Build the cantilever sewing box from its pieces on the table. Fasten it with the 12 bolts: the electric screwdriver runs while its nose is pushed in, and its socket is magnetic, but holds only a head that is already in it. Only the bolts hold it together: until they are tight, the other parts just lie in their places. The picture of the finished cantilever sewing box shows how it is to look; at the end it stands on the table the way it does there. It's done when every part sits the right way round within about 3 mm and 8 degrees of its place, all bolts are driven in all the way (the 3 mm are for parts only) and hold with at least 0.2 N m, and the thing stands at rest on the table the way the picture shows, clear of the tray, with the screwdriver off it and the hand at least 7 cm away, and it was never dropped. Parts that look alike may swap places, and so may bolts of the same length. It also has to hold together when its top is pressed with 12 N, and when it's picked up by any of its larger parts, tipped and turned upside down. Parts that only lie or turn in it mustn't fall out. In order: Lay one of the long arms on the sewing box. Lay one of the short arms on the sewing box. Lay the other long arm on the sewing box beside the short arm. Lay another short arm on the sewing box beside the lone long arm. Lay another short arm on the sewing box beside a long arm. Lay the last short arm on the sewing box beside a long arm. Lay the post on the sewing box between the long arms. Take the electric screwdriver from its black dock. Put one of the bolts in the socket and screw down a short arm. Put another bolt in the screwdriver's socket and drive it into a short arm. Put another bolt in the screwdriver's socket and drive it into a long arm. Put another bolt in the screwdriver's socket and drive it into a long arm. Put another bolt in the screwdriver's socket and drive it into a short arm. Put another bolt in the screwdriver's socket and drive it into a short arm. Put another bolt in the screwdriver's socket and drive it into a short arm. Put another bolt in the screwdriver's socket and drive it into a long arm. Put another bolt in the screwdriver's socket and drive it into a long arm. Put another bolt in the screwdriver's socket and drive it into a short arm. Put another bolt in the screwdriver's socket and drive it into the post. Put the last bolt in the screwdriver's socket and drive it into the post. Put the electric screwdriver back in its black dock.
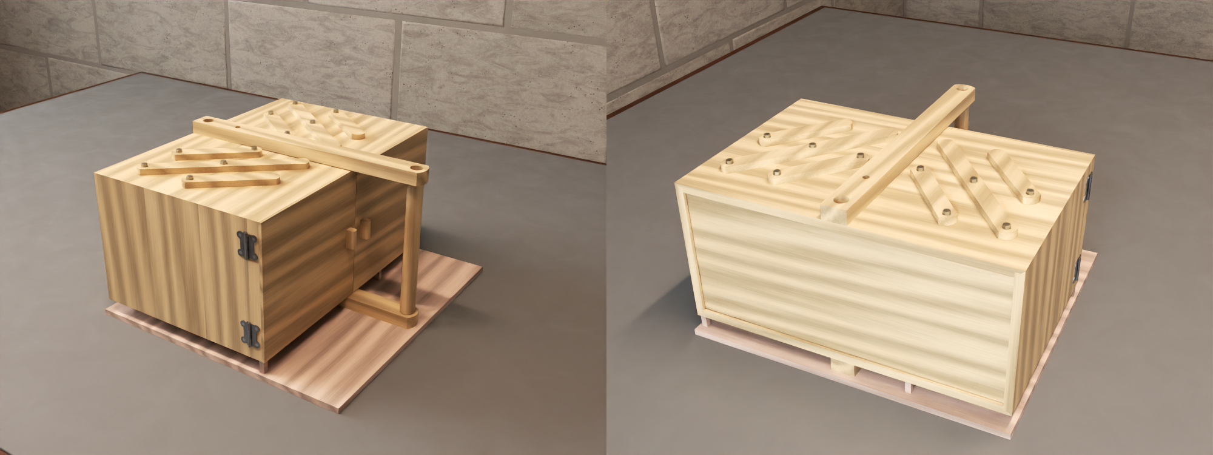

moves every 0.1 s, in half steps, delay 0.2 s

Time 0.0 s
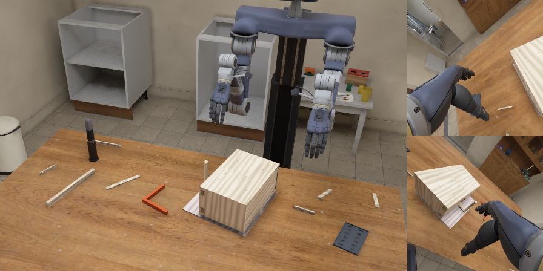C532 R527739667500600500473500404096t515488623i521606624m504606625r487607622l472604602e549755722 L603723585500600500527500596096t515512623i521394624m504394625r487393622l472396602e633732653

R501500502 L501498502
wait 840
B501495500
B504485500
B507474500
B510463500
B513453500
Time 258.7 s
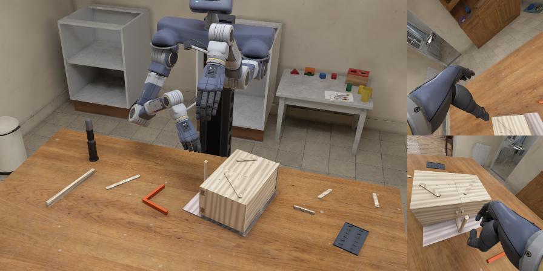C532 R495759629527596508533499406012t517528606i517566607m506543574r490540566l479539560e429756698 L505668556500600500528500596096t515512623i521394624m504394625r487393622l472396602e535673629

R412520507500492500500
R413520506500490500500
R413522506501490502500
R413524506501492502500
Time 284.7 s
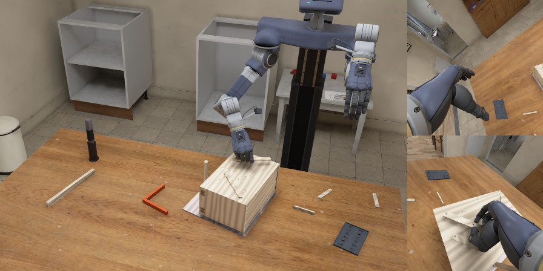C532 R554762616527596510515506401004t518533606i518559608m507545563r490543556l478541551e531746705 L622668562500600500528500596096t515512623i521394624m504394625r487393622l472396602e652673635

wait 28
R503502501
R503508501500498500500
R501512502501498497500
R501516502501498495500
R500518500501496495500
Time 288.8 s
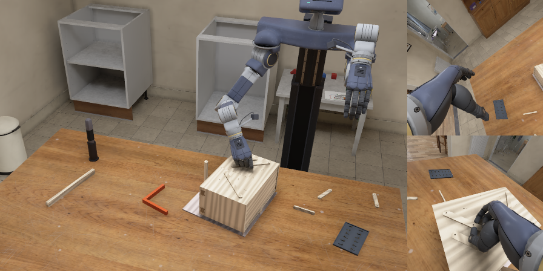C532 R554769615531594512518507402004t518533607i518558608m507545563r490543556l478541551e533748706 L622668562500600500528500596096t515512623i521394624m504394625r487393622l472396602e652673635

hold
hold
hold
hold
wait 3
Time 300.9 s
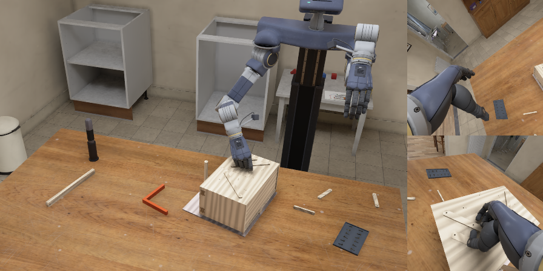C532 R554769615530595511516507401016t517525606i517568608m507543573r490540565l478539559e533749707 L622668562500600500528500596096t515512623i521394624m504394625r487393622l472396602e652673635

R503452501i500497499
R501462502
R501478502i500498500
hold
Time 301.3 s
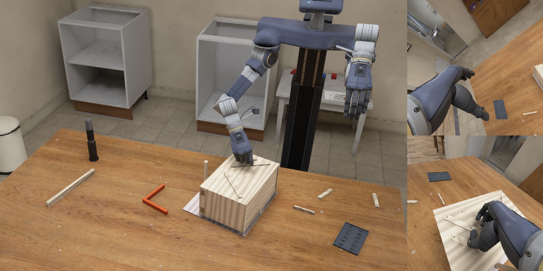C532 R554760615530595511516507401014t517527606i517567607m507544574r490540566l478539559e530744704 L622668562500600500528500596096t515512623i521394624m504394625r487393622l472396602e652673635

hold
hold
hold
hold
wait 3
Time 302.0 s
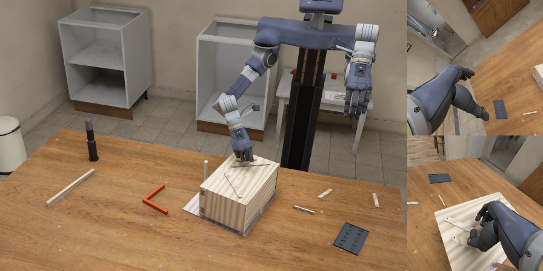C532 R554759615530595512516507401012t517528606i517566608m507544574r490540566l478539559e530744704 L622668562500600500528500596096t515512623i521394624m504394625r487393622l472396602e652673635

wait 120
Li498500500m500512501r500507501l500501500
Li496500500m500543488r500533498l502518507
Li495500500m501558464r502561474l505549500
Lm502542455r502554453l507562474
Li498500500m502518467r504529453l505542454
Lm501504486r502506474l503513462
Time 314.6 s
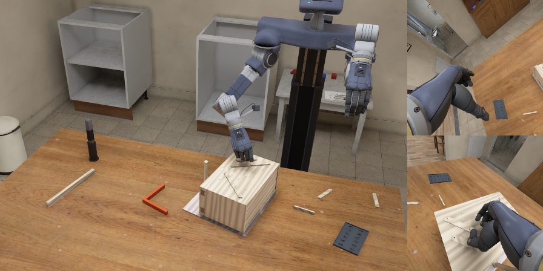C532 R554759615530595512516507401012t517528606i517566608m507544574r490540566l478539559e530744704 L622668562500600500528500596076t515512623i517395624m505448601r487446607l474434608e652673635

Lm500502493r500501491l501500483
Lm500501495r500500495l501500494
Lr500499496l500500496
Ll500500498
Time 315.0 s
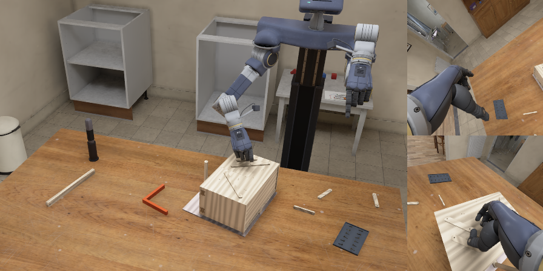C532 R554759615530595512516507401012t517528606i517566608m507544574r490540566l478539559e530744704 L622668562500600500528500596072t515512623i515395624m506456576r490460570l479461563e652673635

Ll500500499
hold
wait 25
L506502506
L509506508501502502500t500499500i500501500
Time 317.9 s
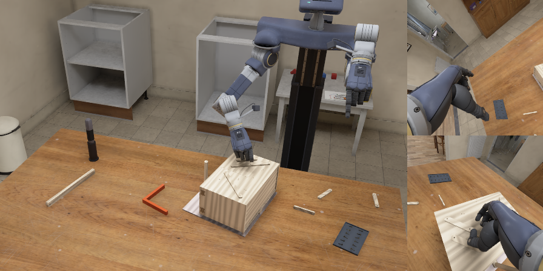C532 R554759615530595512516507401012t517528606i517566608m507544574r490540566l478539559e530744704 L622668562500600500528500596072t515512623i515394624m506457574r490459566l479461560e652673635

L520516514500506504500t500491502i500509502
L531528521500510507500t500488501i500512501
L544544528500514507500t500486499i500515496
L554554533500518507500t500489495i500512492
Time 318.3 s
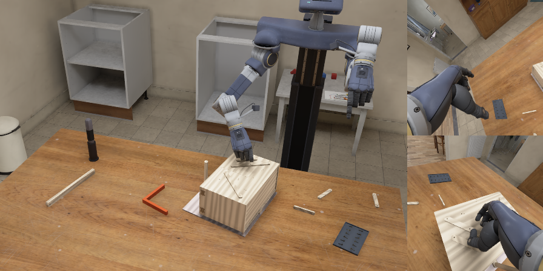C532 R554759615530595512516507401012t517528606i517566608m507544574r490540566l478539559e530744704 L625671564498600500531501595063t515507624i515400625m506457574r490459566l479461560e653678633

L557564539500520507500t500489489i501513483
L557570539498520508500t501489484i501511486
L557572539499522505500t501490487i501510492
L556570537499522503500t501488493i501510499e550580506
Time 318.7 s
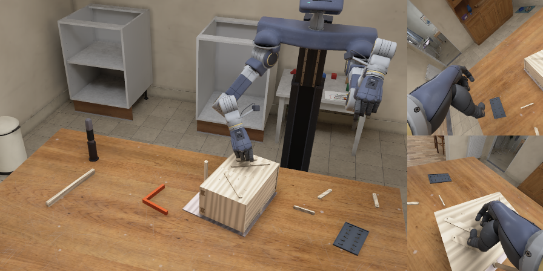C532 R554759615530595512516507401012t517528606i517566608m507544574r490540566l478539559e530744704 L636684571492600499543505590036t516490617i516421612m506457574r490459566l479461560e657698630

L558568536502524503500t500490498i500505500e594574506
L560566539504526502500t501490499i501505500e618564512
L563562544506528503500t499501499i500503499e619550521
L562558547511532503500t500495498i502510496m500500498r500500497l500499498e613538527
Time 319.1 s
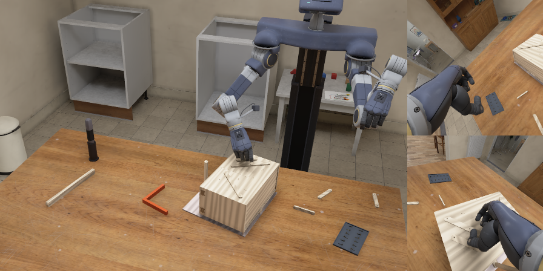C532 R554759615530595512516507401012t517528606i517566608m507544574r490540566l478539559e529744703 L648699579489599500558507581018t517476607i517430608m506457574r490459566l479461560e670717632

L562554547514534501500t501486494i503518491m500500497l501500497e609524532
L561550550517536502500t503479491i504520489m500500497r500500497l501500497e605512538
L563548553517538502500t502483493i502512494m500500497r500500497l501500497e602504545
L564548555519538501500t499510504i497486507m500500502r500500502l500500502e597496548
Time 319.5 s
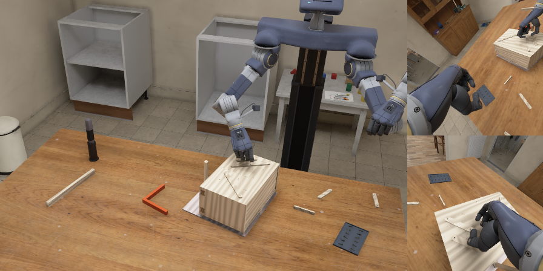C532 R554759615530595512516507401012t517528606i517566608m507544574r490540566l478539559e529744703 L662712589490599510576501565000t517466603i520445602m506457572r491460564l479461557e695726638

L562550554520538502500t499511505i497486507m500500504r499500502e588490548
L559552554520536502500t499511505i496487506e579486549
L556558548517534502500i498496502r500500502e568488549
L553566543514534504500l500500501e552492546
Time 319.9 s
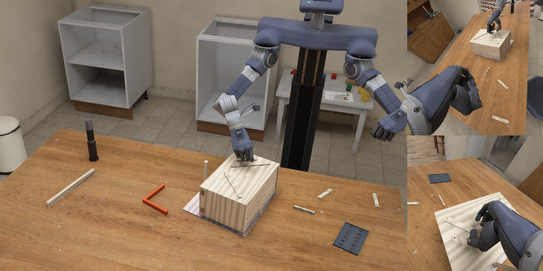C532 R554759615530595512516507401012t517528606i517566608m507544574r490540566l478539559e529744704 L677725603495596527593494537009t517470605i518435607m506457574r490460565l479461559e721725651

L546572540509530504500r500500501e544494544
L540578537506526503500e539494542
L533584529503522505500e534492538
L525588520500518504500e528490532
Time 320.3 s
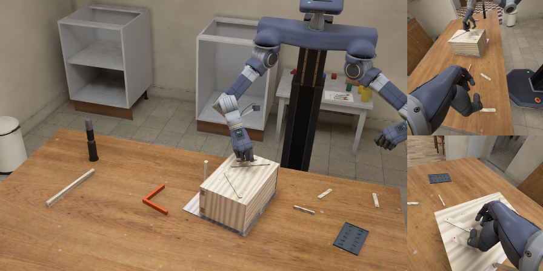C532 R554759615530595512516507401012t517528606i517566608m507544574r490540566l478539559e530744703 L688741612501594535599494514011t517472606i518434608m506457574r490460566l479461560e732724662

L519592512496516505500e521490525
L511592507493514504500e510502517
L507592505493512504500
L505594501492512502500
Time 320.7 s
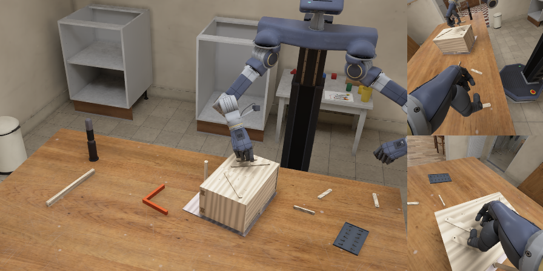C532 R554759615530595512516507401012t517528606i517566608m507544574r490540566l478539559e529744703 L692762615502594533600498501011t517472606i518434608m506457574r490460566l479461560e736723668

L503592501492512502500e481528499
L503588501494514501500
L503578501496514500500
L499564503497512502500
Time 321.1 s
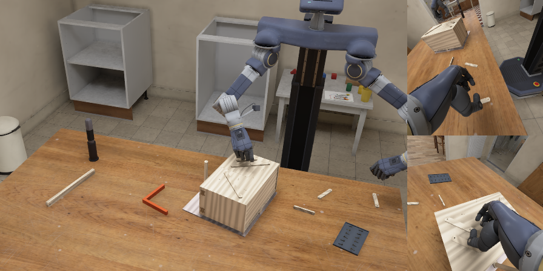C532 R554758615530595512516507401012t517528606i517566608m507544574r490540566l478539559e530744704 L694783615503596529600500491011t517472606i518434608m506457574r490460566l479461560e732730668

L499544503498508501500
L498526501499504498500
L498512501499502498500
hold
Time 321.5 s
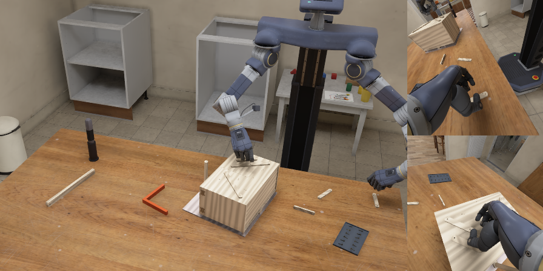C532 R554759615530595512516507401012t517528606i517566608m507544574r490540566l478539559e530744704 L694794615504596528599500484011t517472606i518434608m506457574r490460566l479461560e729733667

hold
hold
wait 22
L501506502
L499516503
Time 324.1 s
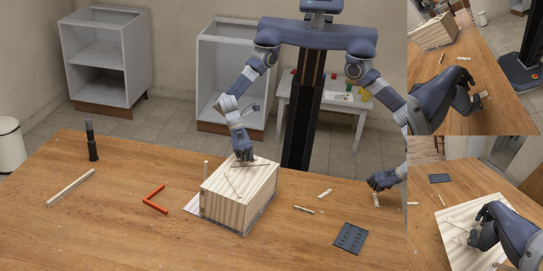C532 R554759615530595512516507401012t517528606i517566608m507544574r490540566l478539559e530744704 L693795615505596527599500484011t517472606i518434608m506457574r490460566l479461560e729734667

L498532501498500501500e493506492
L498546501
L498546501
L498540501
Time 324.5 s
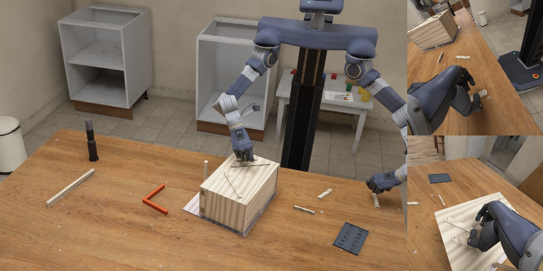C532 R554759615530595512516507401012t517528606i517566608m507544574r490540566l478539559e530744704 L693799614504596527599500484011t517472606i518434608m506457574r490460566l479461560e728734666

L499528503
L499518503
L499510503
L501504502
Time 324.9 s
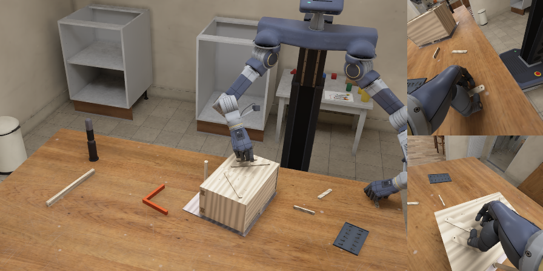C532 R554759615530595512516507401012t517528606i517566608m507544574r490540566l478539559e529744703 L693808614504596527599500484011t517472606i518434608m506457574r490460566l479461560e724737665

L501502502
hold
Lt500501500
hold
hold
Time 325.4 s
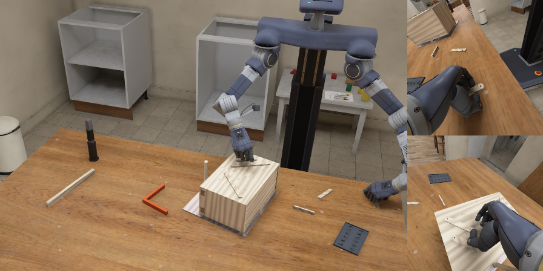C532 R554759615530595512516507401012t517528606i517566608m507544574r490540566l478539559e529744703 L693810614504596527599500484011t517472606i518434608m506457574r490460566l479461560e724738664

Lt500501501
hold
hold
hold
Lt500501501
hold
hold
hold
hold
hold
Lt500502501
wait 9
Lt500496500i500505500
hold
Lt500496500i500505500
Lt500497500i501505500
hold
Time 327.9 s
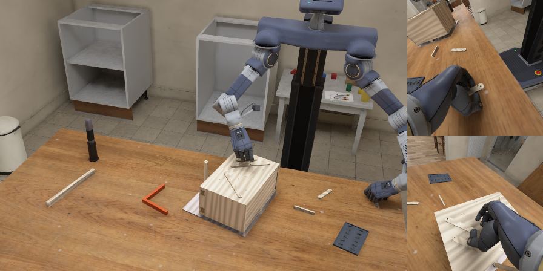C532 R554759615530595512516507401012t517528606i517566608m507544574r490540566l478539559e529744703 L694810614504596527599500484007t518469606i518438608m506457574r490460566l479461560e724738664

Lt500499500i500501500
Lt500499499i500503498m500500499r500500499l500500499
Lt500495497i501506496m500500497r500500497l500500497
Lt501491496i502509495l501500497
Lt501492496m500500497r500500497
Lt501490496i502511495m500500497r500500497l501499498
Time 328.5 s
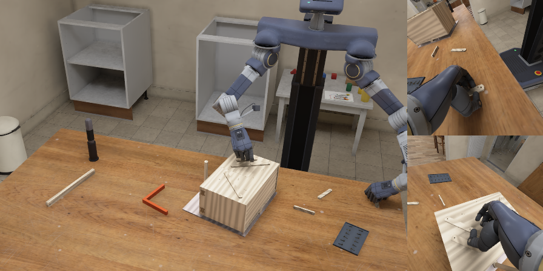C532 R554759615530595512516507401012t517528606i517566608m507544574r490540566l478539559e529744703 L693810614504596527599500484004t518467606i518441608m506457572r490460564l478461558e724738664

Lm500500497l501500498
Lm500500497r500500497l500500498
L499500503t500490495m500500497l500500498
Lm500500497r500499497l500500498
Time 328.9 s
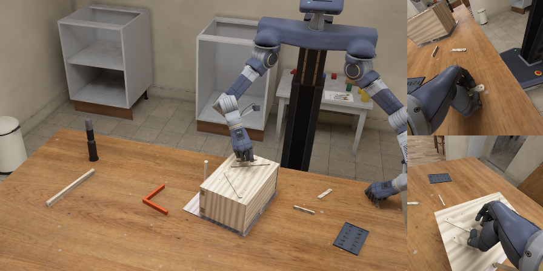C532 R554759615530595512516507401012t517528606i517566608m507544574r490540566l478539559e529744703 L693810614504596527599500484003t518467607i519442608m506457569r490460561l479460555e724738664

Lm500500497l500499498
Lr500499498l500499498
Lm500499498r500499498
Ll500499499
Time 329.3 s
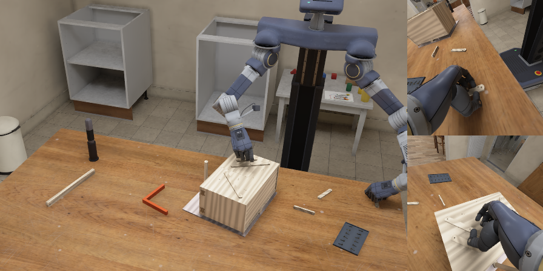C532 R554759615530595512516507401012t517528606i517566608m507544574r490540566l478539559e529744703 L693810614504596527599500484003t518467607i519442608m506457564r490459557l478459552e724738664

Lm500499499r499499499
Lm500499499r499498499
hold
hold
Lt501490495
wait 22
R501498502501500497500 L499498503
R503496501500502496500 L499492503
R506494499500502493500 L497484502
R508492498501502490500 L493474500500496500500
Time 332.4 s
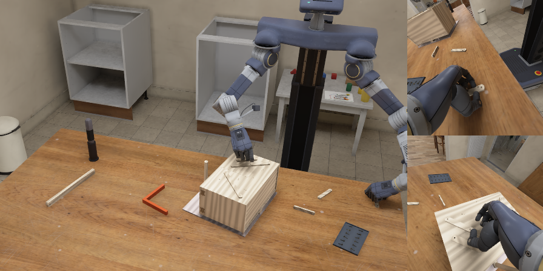C532 R554758615531594512516507401012t517528606i517566608m507544574r490540566l478539559e530744703 L693809614504596527599500484004t518467607i519442609m506455563r490457556l478459551e724738665

R510488497501504486500 L483462498500492500500
R511486496499506482500 L470452496502488499500e512490505
R513484495500506479500 L458446492503482501500
R515482494502508476500 L450442490504476500500
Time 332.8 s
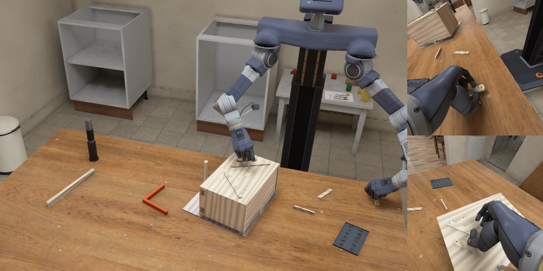C532 R556757614538592512514507401012t517528606i517566608m507544574r490540566l478539559e530744702 L691804614503596527599500487004t518467607i519442609m506455563r490457556l478459551e725737666

R518480492502508471500 L440440489507472500500
R522480490501508469500 L436440486510472501500
R522478490500510468500 L435442487511472503500e496492486
R523478491500510468500 L435442487514470504500
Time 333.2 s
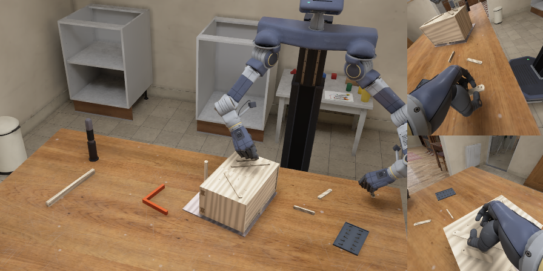C532 R561752612558581509509505401012t517528606i517566608m507544574r490540566l478539559e533746701 L678790611498595532600500507004t518467607i519442609m506455563r490457556l478459551e727736666

R523480491498510469500 L435442487516470504500
R523480491498510469500 L436440486517470506500
R523478491498510469500 L436440486520470507500
R523478491498510469500 L436442486522470510500e486490476
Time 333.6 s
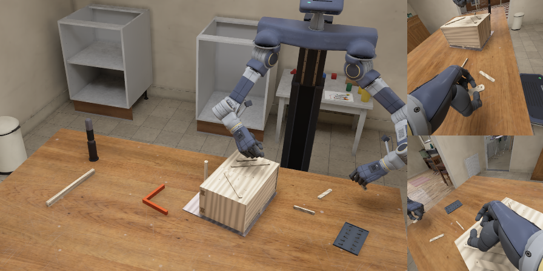C532 R567746609576565504502503400012t517528606i517566608m507544574r490540566l478539559e537749702 L663777608487590541596501529004t518467607i519442609m506455563r490457556l478459551e725734662

R523480491497510467500 L436442486523470512500
R523480491495510468500 L436442486525470515500
R524480490495510468500 L436442486526470517500
R524480490495510468500 L437442488527470519500e485502486
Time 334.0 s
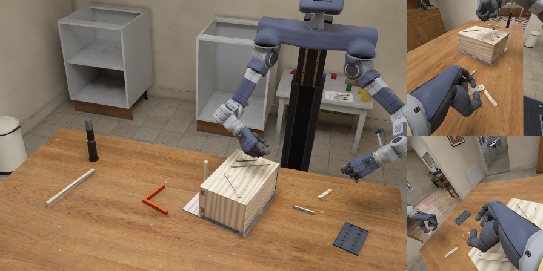C532 R572741606588547498496502400012t517528606i517566608m507544574r490540566l478539559e541752703 L650765605473582550588500548004t518467607i519442609m506455563r490457556l478459551e723733659

R525480492495510468500 L438444490527472523500
R525478492495510468500 L440444489528470528500
R525480492494510469500e523514512 L437446488530470531500
R525480492494510469500 L438448490529470534500
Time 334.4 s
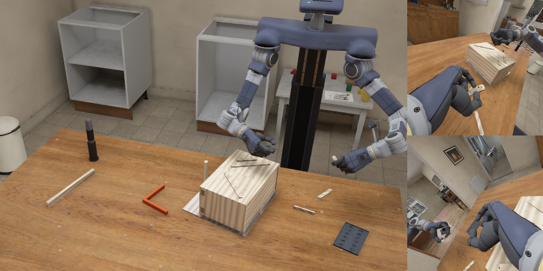C532 R578735603597520488488500401012t517528606i517566608m507544574r490540566l478539559e549758705 L634750602446562557573501568004t518467607i519442609m506455563r490457556l478459551e718735656

R525480492494510469500 L438448490528470537500
R525482492495510471500 L439448491526472541500e473536518
R524484493494510473500 L440448493525472543500
R521484492493508476500 L441450495523472544500
